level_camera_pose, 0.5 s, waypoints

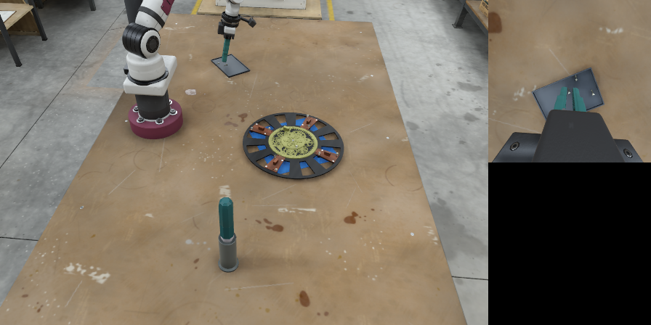R -75 764 1394, -18 98 -1, -5 0 100, 11. Camera 1563, 0 69 72, 100 0 0
R481691598482598499495500600011

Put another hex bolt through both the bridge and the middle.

R481690597482598493465500594011
